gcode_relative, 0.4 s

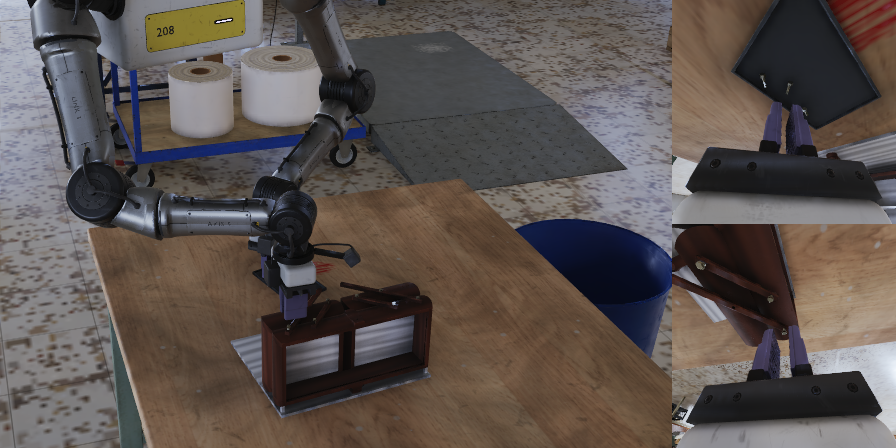R 506 -59 211, 0 0 -100, 96 -29 0, 15. L 132 135 40, 5 -8 -100, 84 54 0, 10. Base. Camera 1778 -906 1174, -71 52 -46, 58 81 2

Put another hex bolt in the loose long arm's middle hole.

T2 G91 G1 X-2.0 Y3.4 Z-15.2 A-11.2 B-7.0 C-1.7 S10.0
